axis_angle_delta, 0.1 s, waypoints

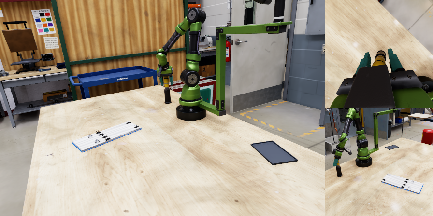R -6 -302 133, -26 -33 -91, -79 61 0, 52. Camera 621 1013 473, -38 -86 -33, -90 43 -8

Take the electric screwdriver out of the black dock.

position: 0.0 0.0 0.0; rotation: 0.60 -0.78 -0.15 0.5; gripper: 1.2
